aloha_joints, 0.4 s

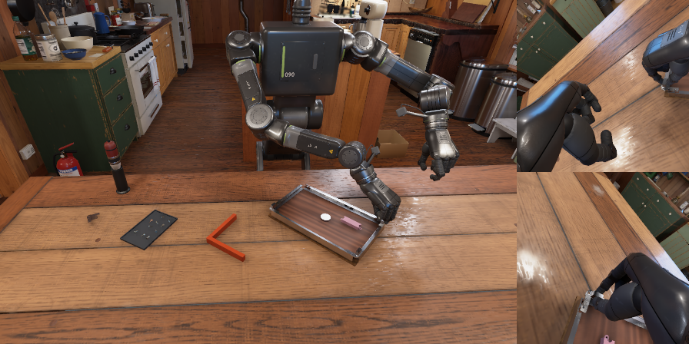R joints 57 -9 -71 54 36 -45 24, 539 194 52, 4 12 -99, 76 64 11, 0, tips 15 36 124, 16 54 126, 6 45 65, -10 42 57, -22 42 52. L joints 33 61 -33 113 46 -71 37, 475 329 162, 0 0 -100, -100 1 0, 19, tips 17 -23 106, 17 -71 107, 6 -44 74, -10 -40 66, -21 -39 59. Torso joints 319. Base. Camera 1195 -221 658, -84 5 -54, 6 100 0
[0.580, 1.070, -0.575, 1.974, 0.810, -1.245, 0.653, 0.20, 0.017, -0.023, 0.106, 0.017, -0.071, 0.107, 0.006, -0.044, 0.074, -0.010, -0.040, 0.066, -0.021, -0.039, 0.059, 0.992, -0.151, -1.236, 0.936, 0.633, -0.787, 0.410, 0.00, 0.015, 0.036, 0.124, 0.016, 0.054, 0.126, 0.006, 0.045, 0.065, -0.010, 0.042, 0.057, -0.022, 0.042, 0.052, 0.319, 0.000, 0.000, 0.000]

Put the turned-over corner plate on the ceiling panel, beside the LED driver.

[0.577, 1.068, -0.577, 1.971, 0.806, -1.241, 0.653, 0.20, 0.017, -0.023, 0.106, 0.017, -0.071, 0.107, 0.006, -0.044, 0.074, -0.010, -0.041, 0.066, -0.021, -0.039, 0.060, 1.012, -0.153, -1.297, 0.904, 0.670, -0.744, 0.434, 0.00, 0.016, 0.043, 0.122, 0.018, 0.047, 0.124, 0.006, 0.045, 0.065, -0.010, 0.042, 0.057, -0.021, 0.041, 0.053, 0.321, 0.000, 0.000, 0.000]
